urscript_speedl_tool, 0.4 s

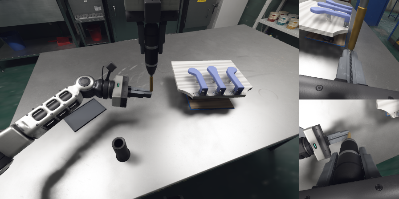R 5 176 345, 1 100 0, 100 -1 3, 37. L -6 347 341, 97 22 6, 7 -1 -100, 2. Base. Head -4 48. Camera 1223, 0 74 67, 100 0 0

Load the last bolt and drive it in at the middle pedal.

speedl(in_tool([0.000, 0.000, 0.013, 0.00, 0.00, 0.00]), a=5) # right
rq_move(193) # right
speedl(in_tool([0.000, 0.000, 0.000, 0.00, 0.00, 0.00]), a=5) # left
rq_move(254) # left
set_base([0.000, 0.000, 0.000])
set_head([0.00, 0.00])
